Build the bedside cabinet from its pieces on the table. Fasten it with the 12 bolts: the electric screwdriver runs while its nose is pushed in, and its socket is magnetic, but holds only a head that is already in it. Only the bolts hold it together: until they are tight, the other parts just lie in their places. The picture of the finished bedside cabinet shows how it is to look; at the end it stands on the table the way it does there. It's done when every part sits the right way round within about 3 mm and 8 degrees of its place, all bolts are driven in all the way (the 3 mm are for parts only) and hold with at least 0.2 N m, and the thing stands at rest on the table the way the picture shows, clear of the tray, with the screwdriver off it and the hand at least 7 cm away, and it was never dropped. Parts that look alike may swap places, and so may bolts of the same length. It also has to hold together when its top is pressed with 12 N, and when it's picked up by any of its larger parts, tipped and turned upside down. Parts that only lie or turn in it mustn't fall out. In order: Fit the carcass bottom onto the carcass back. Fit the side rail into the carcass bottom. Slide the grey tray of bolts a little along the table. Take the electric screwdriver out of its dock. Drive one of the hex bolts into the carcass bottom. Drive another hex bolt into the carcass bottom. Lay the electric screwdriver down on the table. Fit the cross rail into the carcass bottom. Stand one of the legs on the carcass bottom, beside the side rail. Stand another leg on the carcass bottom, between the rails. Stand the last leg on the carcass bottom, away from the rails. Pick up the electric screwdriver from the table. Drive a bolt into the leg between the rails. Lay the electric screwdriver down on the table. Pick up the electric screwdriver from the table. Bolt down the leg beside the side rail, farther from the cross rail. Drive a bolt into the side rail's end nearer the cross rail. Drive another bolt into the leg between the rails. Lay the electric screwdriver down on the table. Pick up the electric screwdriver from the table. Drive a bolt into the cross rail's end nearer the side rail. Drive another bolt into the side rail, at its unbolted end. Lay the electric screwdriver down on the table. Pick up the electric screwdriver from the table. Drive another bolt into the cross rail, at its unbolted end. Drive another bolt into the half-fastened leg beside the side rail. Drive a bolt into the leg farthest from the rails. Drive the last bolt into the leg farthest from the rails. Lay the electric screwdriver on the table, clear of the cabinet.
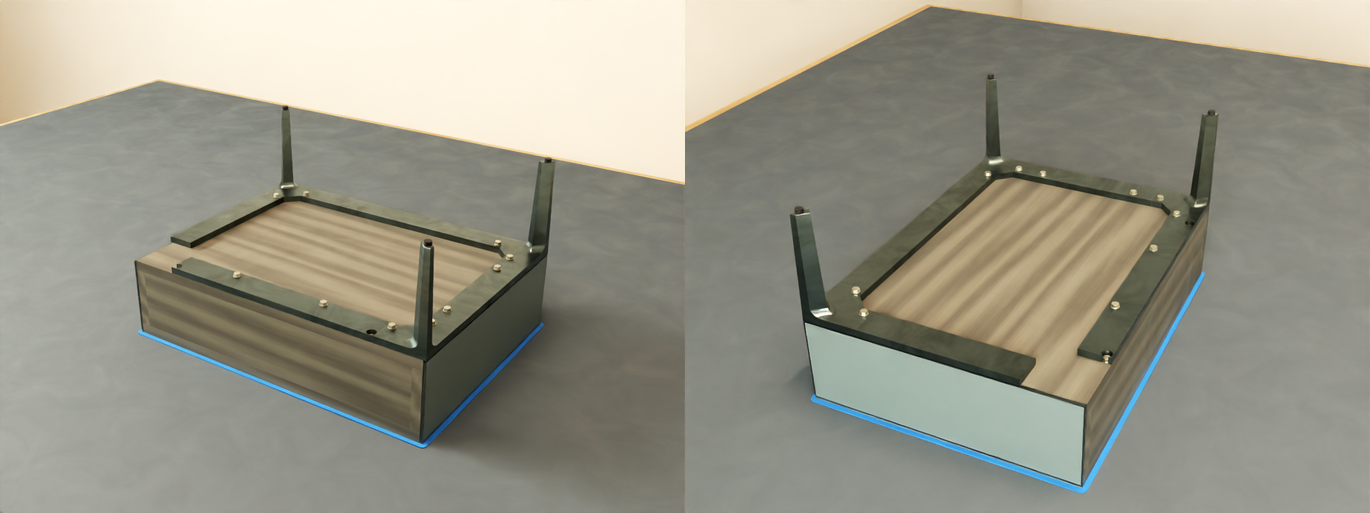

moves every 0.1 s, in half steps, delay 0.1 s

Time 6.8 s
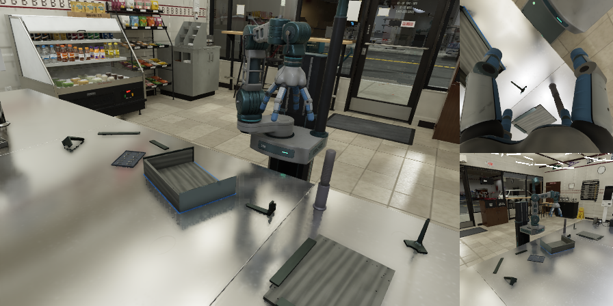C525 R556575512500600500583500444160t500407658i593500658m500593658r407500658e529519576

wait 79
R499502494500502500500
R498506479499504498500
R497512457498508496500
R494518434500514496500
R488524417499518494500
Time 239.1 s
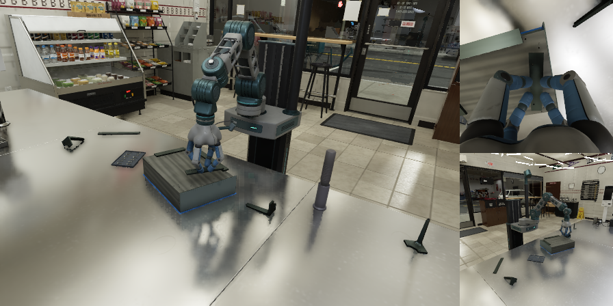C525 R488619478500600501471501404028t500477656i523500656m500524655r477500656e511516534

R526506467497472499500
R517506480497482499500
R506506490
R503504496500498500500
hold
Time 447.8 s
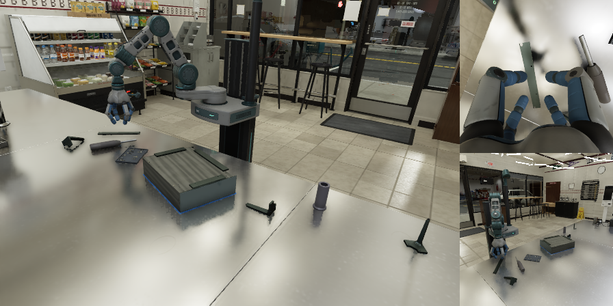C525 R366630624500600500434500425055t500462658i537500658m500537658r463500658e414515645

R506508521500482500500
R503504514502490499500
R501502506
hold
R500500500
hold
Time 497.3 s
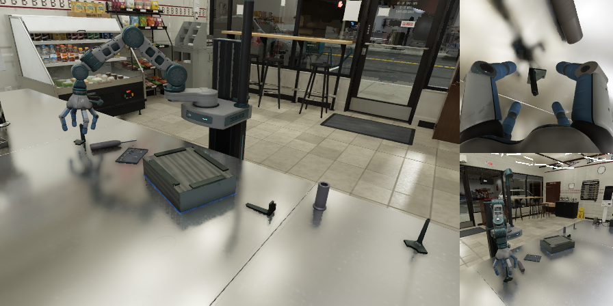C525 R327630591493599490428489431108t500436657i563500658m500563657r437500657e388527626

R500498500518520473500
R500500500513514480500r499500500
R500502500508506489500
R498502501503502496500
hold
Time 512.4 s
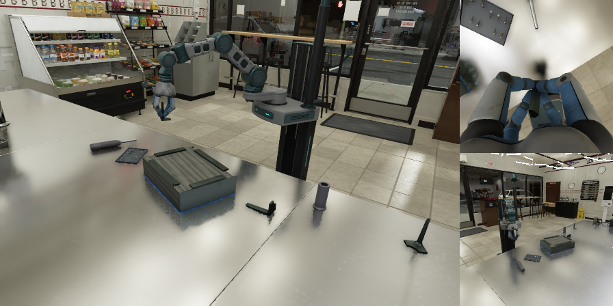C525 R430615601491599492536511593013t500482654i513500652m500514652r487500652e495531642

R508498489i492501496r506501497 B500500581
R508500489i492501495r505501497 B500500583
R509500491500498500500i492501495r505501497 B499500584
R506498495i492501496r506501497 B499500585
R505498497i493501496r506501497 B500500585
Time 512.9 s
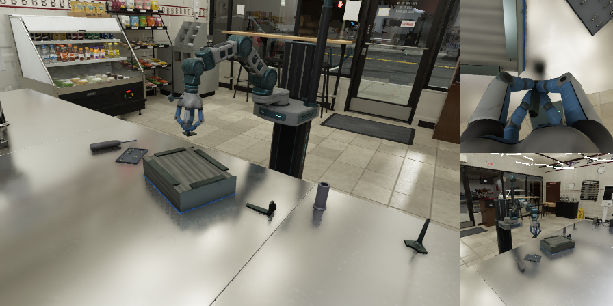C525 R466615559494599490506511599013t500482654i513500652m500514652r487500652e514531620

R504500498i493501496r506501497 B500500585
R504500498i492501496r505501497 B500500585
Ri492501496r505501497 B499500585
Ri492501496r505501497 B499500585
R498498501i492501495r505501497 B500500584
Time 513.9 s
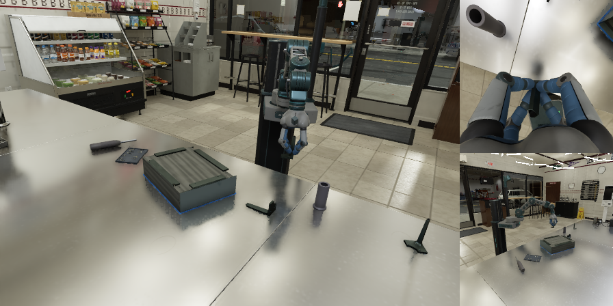C525 R573615516501599488446511584013t500482654i513500652m500514652r487500652e576530593

R484498499i492501495r505501497 B500500569
R480498501500504500500i492501495r505501497 B500500566
R479500499i492501495r505501497 B500500563
R481500498500504500500i492501496 B499500559
R480498496i492501496 B499500555
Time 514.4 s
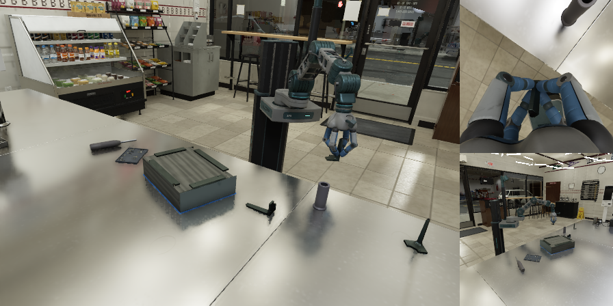C525 R616615517504599489428511569013t500482654i513500652m500514652r487500651e602530593

R479498497500504500500i492501496 B500500551
R478500495i492501495r505501497 B500500547
R474500493500504500500i492501495r505501497 B500500542
R471498492500504500500i492501495r505501497 B500500537
R471500492500504500500i492501496 B500500532
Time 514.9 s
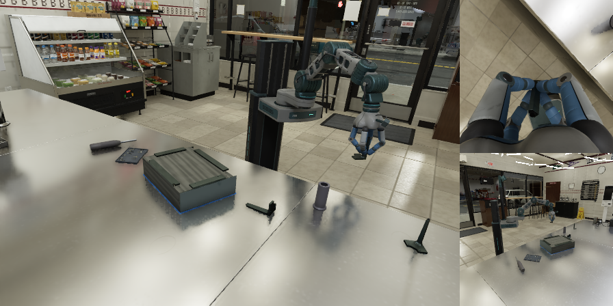C525 R643614524505599489419511558013t500482654i513500652m500514652r487500651e620531597

R473500491500504500500i492501496m499493496r505501498 B500500527
R473500491500504500500i492501496r505501498 B500500523
R472500489500504500500i492501495r505501497 B500500518
R472500489500506500500i492501495r505501497 B500500512
R470498488500506500500i492501495r505501497 B499500506
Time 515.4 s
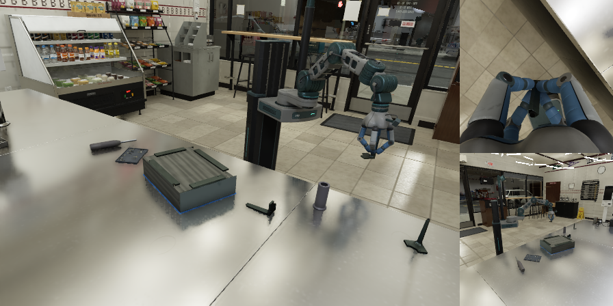C525 R652615527506599490416511553013t500482654i513500652m500514652r487500652e626531600

R468500489500506500500r505501497
R471500492r505501497
R483500493500502500500r505501497
R491498496
R495498498
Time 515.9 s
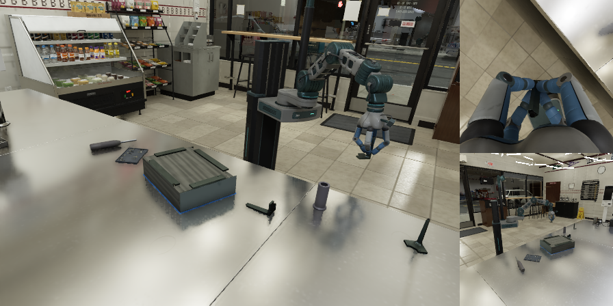C525 R646615525505599489418511556013t500482654i513500652m500514652r487500652e624531599

hold
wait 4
Rm499493496
Rm499493496 B501500500
Rm499493496 B510500499
R497500499m499493496 B524500498
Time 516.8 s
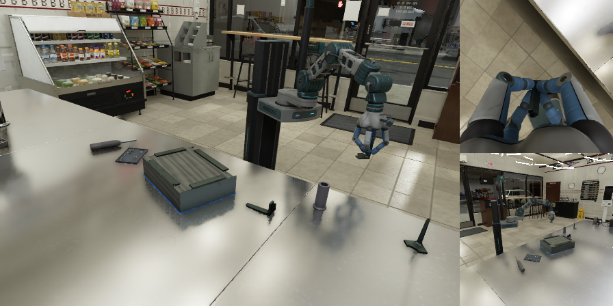C525 R646614525505599489418511556013t500482654i513500652m500514652r487500652e624531598

R497504495m499493496 B538500496
R492504493500502500500m499493496 B548500494
R488500495m499493496 B554499493
R492500497m499493496 B554499493
Rm499493496 B549500495
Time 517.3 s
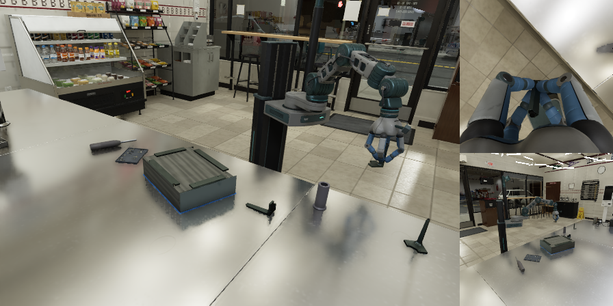C525 R652615501505599489419511558013t500482654i513500652m500514652r487500652e633531574

R506498504m499493496 B540500498
R509496504m499493496 B526500498
R504498504m499493496 B511500498
R497496504500500500500m499493496 B504500495
R491496500m499493496 B506500488
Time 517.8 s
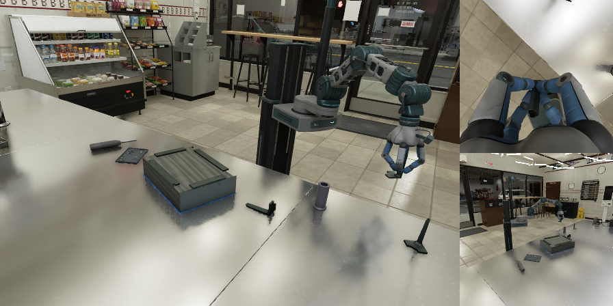C525 R658615488505599489420511559013t500482654i513500652m500514652r487500652e638531562

R477502489500504500500m499493496 B511500478
R457502486500508500500m499493496 B516499469
R447498488500508500500m499493496 B520499460
R450500489502508499500m499493496 B524499453
R456500493502506499500m499493496 B528498446
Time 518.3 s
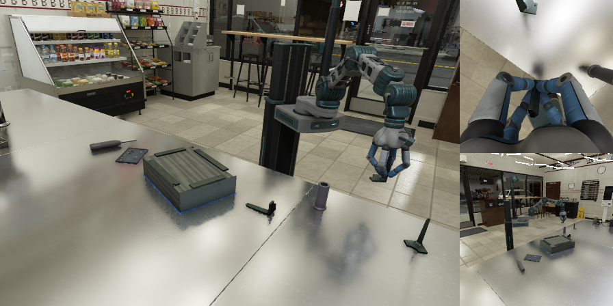C525 R636614476503599488429511569013t500482654i513500652m500514652r487500652e628531553

R455500495500506500500m499493496 B532498439
R456500497500508500500m499493496 B535498434
R466500499500506500500m499493496 B537497430
R470500502500504500500m499493496 B539497425
R471500505500504500500m499493496 B540497424
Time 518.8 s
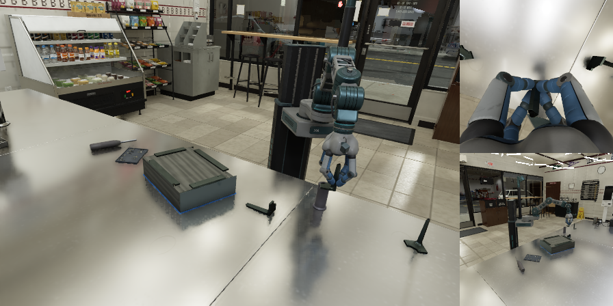C525 R579615457499599488456510589012t500482654i513500652m500514652r487500652e593532531

R484498504m499493496 B541497422
R488498504498502501500m499493496 B542497421
R490500503m499493496 B542497421
Rm499493496 B540497422
B539497424
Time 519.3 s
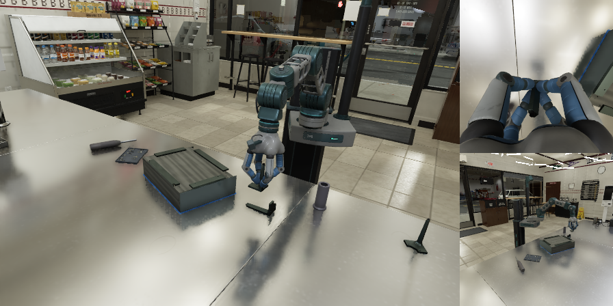C525 R521615454495599489486511598012t500482654i513500652m500514651r487500651e559532519

R508498498 B538497429
R515500490500498500500 B535497434
R522500485500496500500 B532497439
R522498482500494500500 B529498446
R527498478500494500500 B526498454
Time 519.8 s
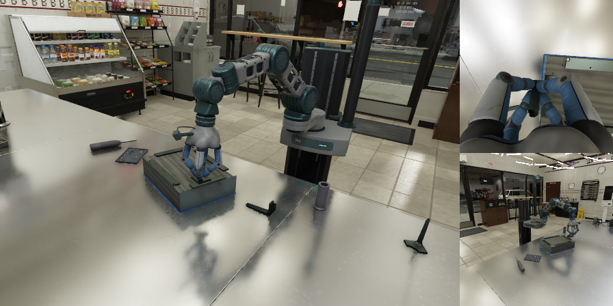C525 R478615463493599490511511599012t500482654i513500652m500513651r487500651e532531516

R531498473500494500500 B521498461
R530498474500494500500 B517499468
R530498471500494500500 B513499477
R532498466500492500500 B508499484
R532498466500492500500
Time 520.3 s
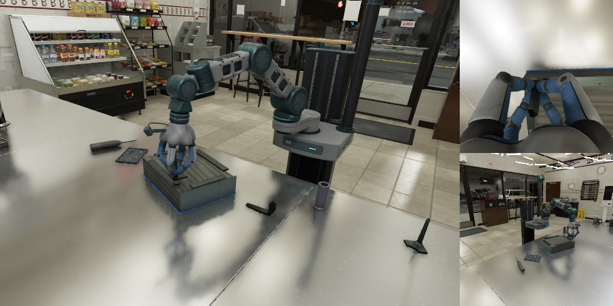C525 R464615463493599491518511598012t500482654i513500652m500513651r487500651e523531514

R532498471500494500500m499493497
R528500475500496500500m499493497
R515500486500496500500
R504500496m499493496
R502498499m499493496
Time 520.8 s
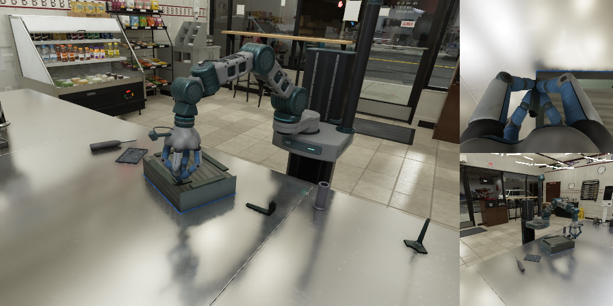C525 R469615457493599490513510599012t500482654i513500652m500513652r487500651e525531510

Rm499493496
R502500499m499493496
R502500499m499493496
Rm499493496
R502498499m499493496
R500500500m499493496 B500500500
Rm499493496
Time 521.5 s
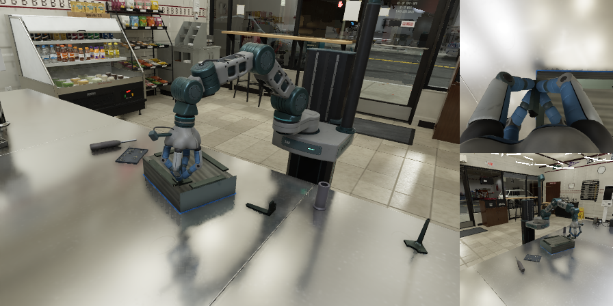C525 R469614457493599490513511599012t500482654i513500652m500513652r487500651e525531510

Rm499493496
Rm499493496r505499498
R500500500m499493496r505499498
R499502498m499493496r505499498
R500502496i493499496m499493496
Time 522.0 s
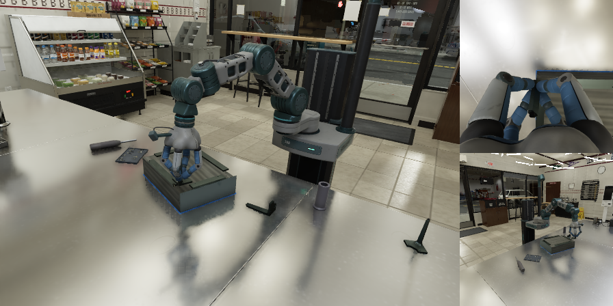C525 R469615457493599490513510599012t500482654i513500652m500513652r487500652e525531510

R500506496i493499496m499493496r505499497
R500512496i492499496m499493496r505499497
R498514496i492499496m499493496r505499497
R499514498i492499496m499493496
R500512500i492499496m499493496r505499498
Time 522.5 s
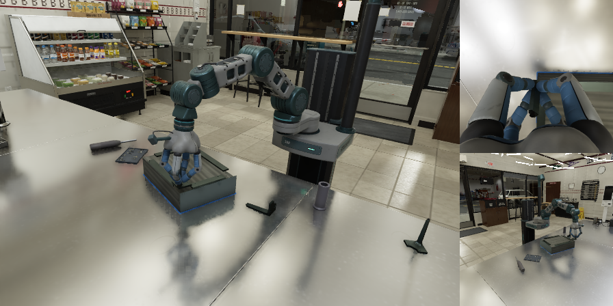C525 R469618456493599490513510599012t500482654i513500652m500513652r487500652e525533509

R500508500i492499496m499493496r505499498
R500504500i492499495m499493495r505499497
Ri492499496m499493496r505499497
Ri492499496m499493496r505499497
Ri492499495m499493496r505499497
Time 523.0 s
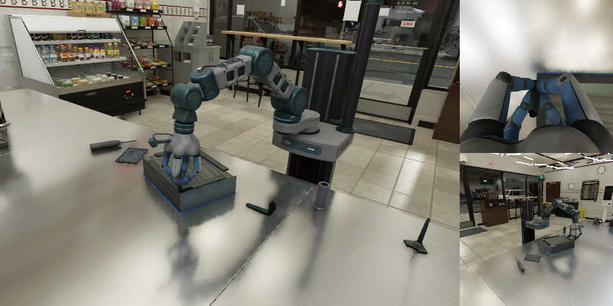C525 R469619456493599490513510599012t500482654i513500652m500513652r487500652e524533509

Ri492499495m499493496r505499497
Ri492499495m499493496r505499497
Ri492499495m499493496r505499497
Ri492499495m499493496r505499497
Ri492499495m499493496r505499497
Ri493499496m499493496r505499497
Ri493499496m499493496r505499497
Ri492499495m499493496r505499497
Ri492499495m499493496r505499497
R501500502i492499495m499493496r505499497
R501502502498500501500i493499496m499493496r505499497
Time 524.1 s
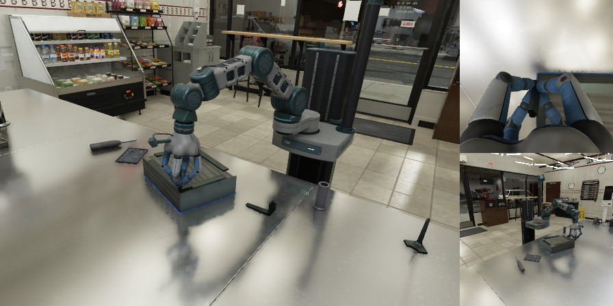C525 R469619456493599490513510599012t500482654i513500651m500513652r487500652e524533509

R502506504496500502500i493499496m499493496r505499497
R504510507495500503500i493499496m499493496r505499497
R504512509i493499496m499493496r505499497
R503510505498500501500i493499496m499493496r505499497
R501506502498500501500i493499496m499493496r505498497
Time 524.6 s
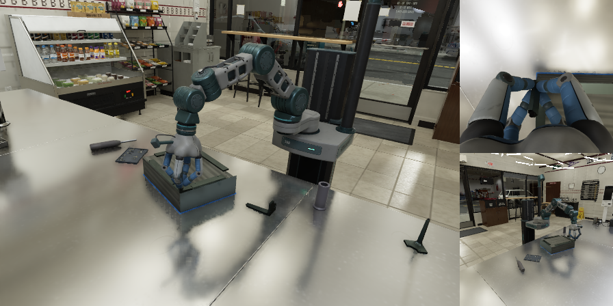C525 R470621457492599487513514598012t500482654i513500651m500513652r487500652e525531510

R502504504i493498496m499493496r505498497
R505502506i492498496m499493497r505498498
R505502506i493498496m499494497r505498498
R503502505i493498496m499494497r505498498
R496502504i493498496m499493496r505498497
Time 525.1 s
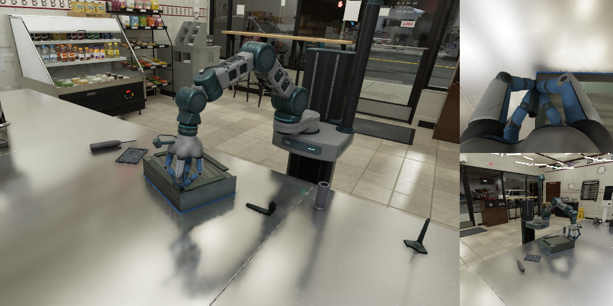C525 R471622458491599487513514598012t500482654i513500651m500513652r487500652e526530511

R494506505t500507497i492500497m500493497r507500496
R496508502t500506498i494500498
R503508501r505500498
R502510499t500506498i492500496r505500498
R502510499i491500496m500496498r504500499
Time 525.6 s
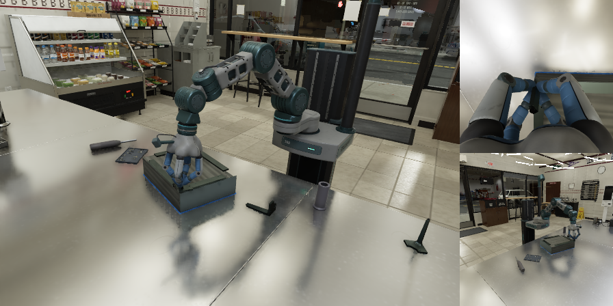C525 R470622458491599487513515598005t500485653i512500652m500509650r491500650e526530511

R501510497
R501512497
Rt500506497i489500495m500494498r505500498
Rr504500498
hold
Ri488500494
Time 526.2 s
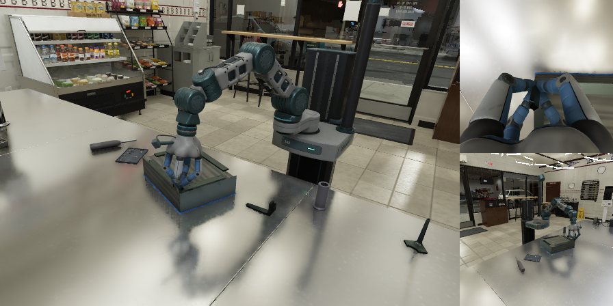C525 R469622458491599487513514598004t500485654i512500653m500509651r492500650e525531511

hold
Ri488500493
hold
Rm501494496
Rm501494496
Rm501494496
Rm501494496
Rm501494497r503500499
Rm501494497
Rm501494497
Rm501494497
Rm501494497
R504508498t500503499i493500496m501496498r502500499
R504506498t500501500i499500500m500499500r501500500
Rt500498500i502500500m500502500r498500500
R503504501t500496500i504500500m500504500r496500500
Rt500489501i510500501m500513502r486500502
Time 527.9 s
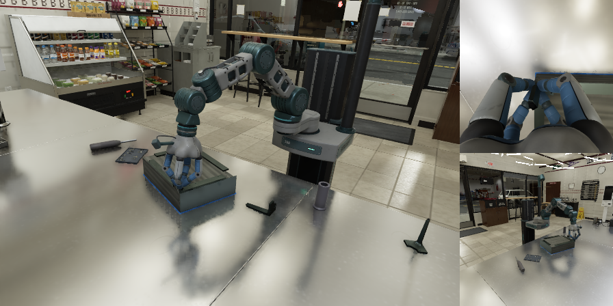C525 R470623458491599487513514598009t500483654i516500654m500511651r490500651e525531511

R500500500t500477502i523500502m500524505r475500505
Rt500481502i521500503m500523505r476500505
Rt500489502m500517504r483500504
Rt500497501m500509502r491500502
Rt500499501i503500501m500505501r495500501
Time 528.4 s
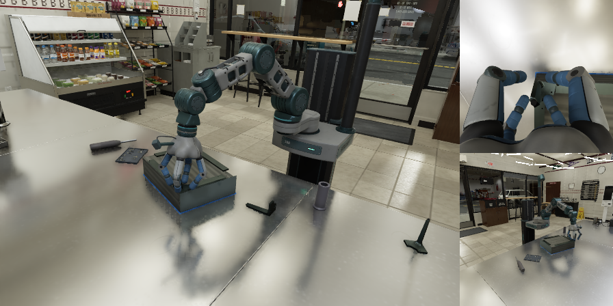C525 R470623458491599487513514598055t500461657i537500656m500536656r464500656e525531511

R500496500t500489500i512500501m500513501r487500501
R500490500t500484501i516500501m500517501r483500501
R500482500500494500500t500491500i509500500m500510500r490500500
R500474500500480500500t500489500i513500500m500513500r487500500
R500472500500464500500i509500500
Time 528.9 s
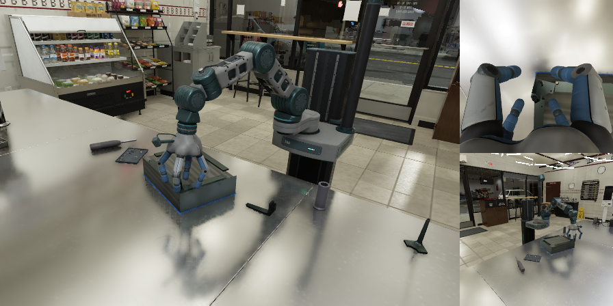C525 R470619458492599486506514599086t500447658i552500657m500552658r448500658e526530512

R500472500500452500500
R500478500500452500500
R500484500500460500500t500499500
R500490500500472500500
R500496500
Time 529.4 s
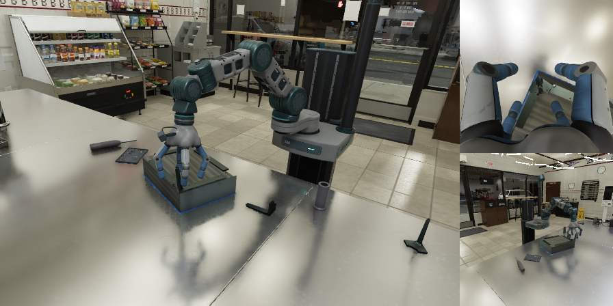C525 R470614458497599484470514594099t500441658i559500657m500559658r441500658e523529514

hold
hold
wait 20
Rt500501500i499500500m500499500r501500500
R497500499502506499500t500502500i497500500m500497500r503500500
R496500497502520499500t500507499i489500499m500489499r511500499
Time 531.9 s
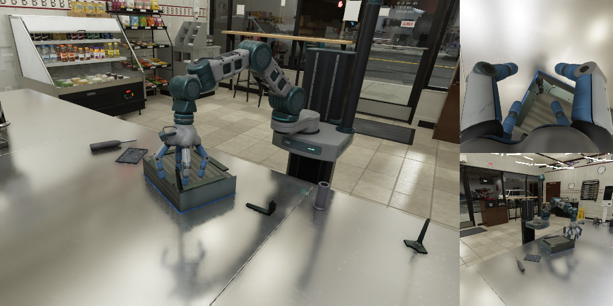C525 R470614458498599484469514594099t500441658i559500657m500559658r441500658e523529514

R496500496502534499500t500513498i480500497m500480497r520500497
R496500496504548498500t500517497i476500495m500476495r524500495
R496502497504556498500t500497501i505500501m500505501r495500501
R500502500504556498500t500496501i508500502m500508502r492500502
R500508500503548501500t500507502i500500503m500500503r500500503
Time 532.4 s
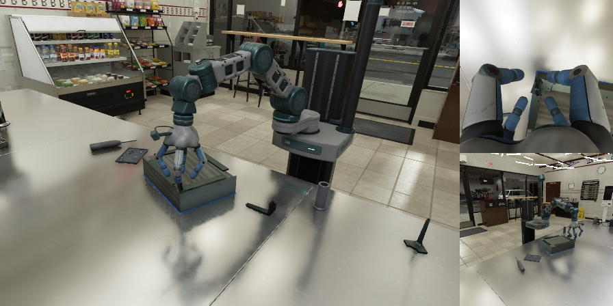C525 R469614457494599488503512599065t500455656i539500655m500539655r461500655e524531512

R497520499503536501500t500511501i492500501m500493501r507500501
R498530496500520500500t500512500i488500500m500488500r512500500
R496534496t500501499i498500499m500498499r503500499
R499530498t500506498i492500498m500492498r508500498
R499522498501500502500t500510497i486500495m500485495r515500495
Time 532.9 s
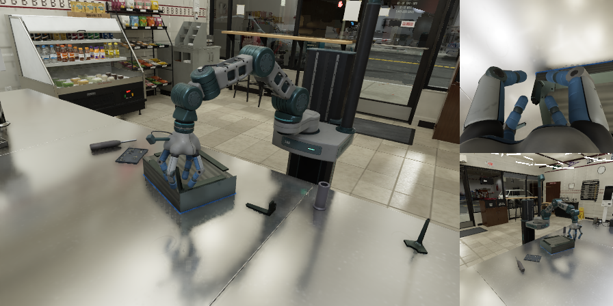C525 R468620457492599491530511595057t500462657i538500657m500538657r462500657e525533508

R502512499t500515495i478500492m500478492r522500492
Rt500512497i483500494m500482494
Rt500508498i488500496m500488496r512500496
Rt500505499i494500499m500494499r506500499
R500500500t500490505i515500508m500516508r484500508
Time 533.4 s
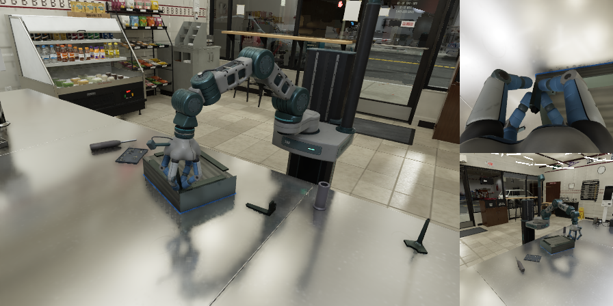C525 R468623457491599492530511595018t500479652i516500650m500516650r485500650e525534508

Rt500490505i514500508m500514508r490500508
Rr493500506
hold
Rt500503500i496500499m500496499r502500499
Rt500509497i487500495m500487495r510500495
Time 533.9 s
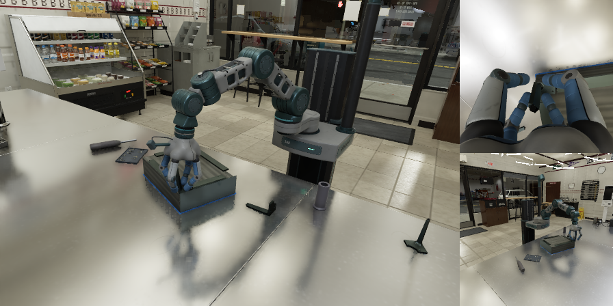C525 R468623457491599492530511595040t500469657i529500657m500529658r475500657e525534508

Rt500514495i479500491m500479491r518500491
Rt500512495i481500491m500481491r518500491
Rt500508497i488500494r512500494
Rt500506498i491500496m500491496r509500496
hold
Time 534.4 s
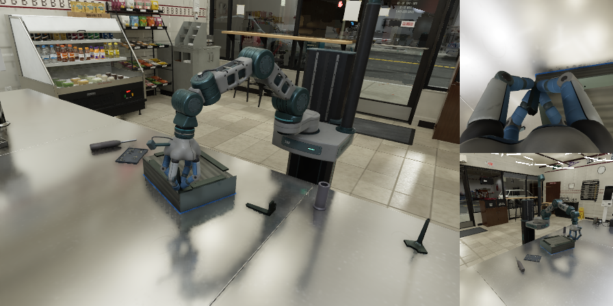C525 R468623456491599491530511595014t500481654i514500652m500514652r487500652e525534508

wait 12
R500500500
R498496501
R499490498
R500486496m500490495r509500495
R501486493
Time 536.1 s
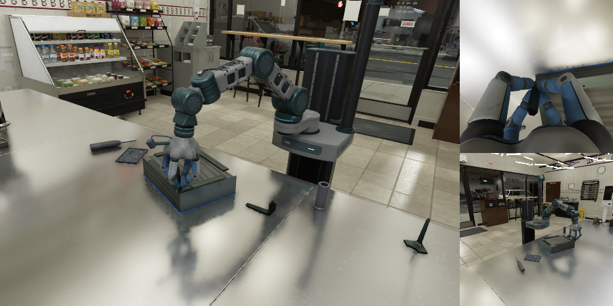C525 R468621456491599491530511595014t500481654i514500653m500514653r487500652e525534508

R501488493
R499492494
R500496496
hold
hold
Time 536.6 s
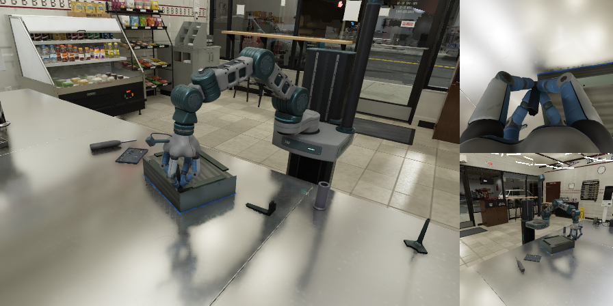C525 R468620455491599491530511595014t500481654i514500653m500514653r487500652e525534507

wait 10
R501500502500498500500
R502500504498494501500
R503502505496490502500
R503506510496484502500
R504508512495482503500
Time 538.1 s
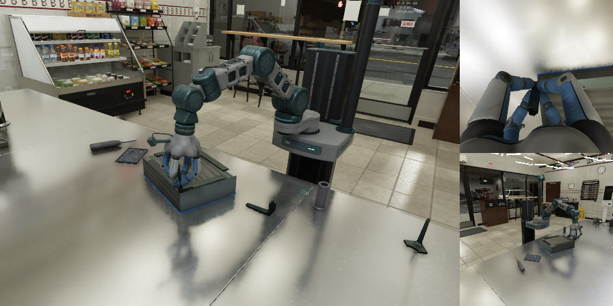C525 R469620455491599489525512596014t500481654i514500653m500514653r487500652e526533508

R504508512495482503500
R504506509496486502500
R503506505498492501500
R502504504
R504500503
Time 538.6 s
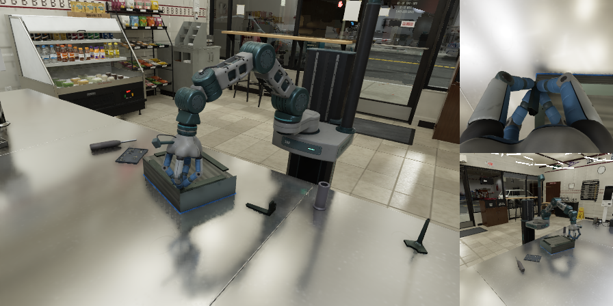C525 R470622458491598485512516598014t500481654i514500653m500514653r487500652e526530511

R504500504
R504500504
R501500506
R497500508
R495502507
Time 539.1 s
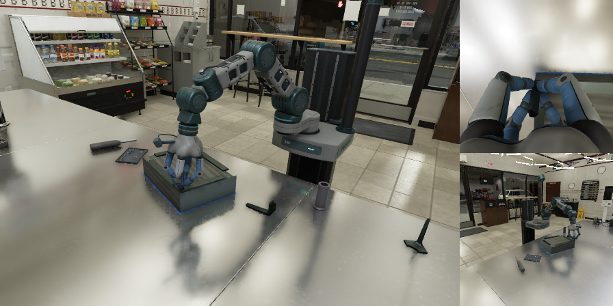C525 R470622459490598485512516598011t500482654i513500652m500512652r489500652e526529512

R499502503t500506498i491500496m500491496r509500496
R503504501t500506498i491500496m500493497
R500506500
R498508496i491499496r506499497
Ri491499496r506499497
